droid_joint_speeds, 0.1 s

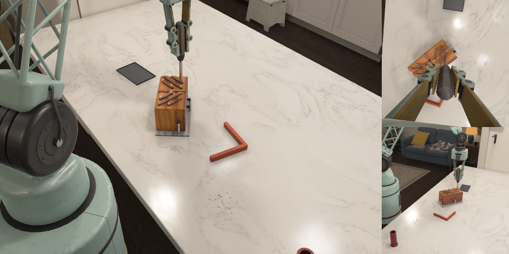R joints 9 25 120 -3 34 116, 641 -110 250, 1 -3 -100, 84 -55 2, 28. Torso joints 111. Base. Camera -384 -426 822, 73 20 -65, 26 -97 0

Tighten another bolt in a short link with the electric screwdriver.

[0.00, 0.00, 0.00, 0.00, 0.00, 0.00, 1.00, 0.000, 0.000, 0.000, 0.00]
